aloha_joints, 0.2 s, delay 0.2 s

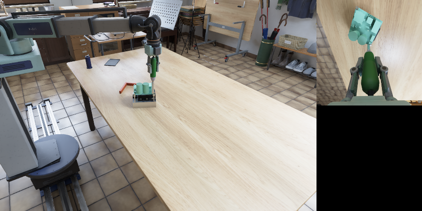R joints 42 94 170 170 -1 -94 -134, 637 -540 1000, -1 -1 -100, 100 3 -1, 30. Torso joints 680. Base. Camera 142 -1405 1428, 43 71 -55, 86 -52 1
[0.738, 1.643, 0.170, 0.170, -0.018, -1.641, -2.341, 0.32, 0.680, 0.000, 0.000, 0.000]

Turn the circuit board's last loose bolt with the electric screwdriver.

[0.741, 1.638, 0.169, 0.169, 0.006, -1.629, -2.343, 0.00, 0.680, 0.000, 0.000, 0.000]
